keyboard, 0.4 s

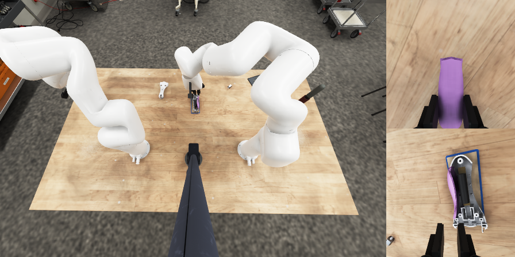R 21 669 511, 26 97 -1, -96 25 15, 17. L -686 727 506, 1 100 -1, -49 1 87, 30. Camera 782, 0 93 36, 100 0 0

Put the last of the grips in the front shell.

R> d8 r78 s20 i8 e11 j14 z3 L> d58 r42 s4 k6 e21 l7 x10
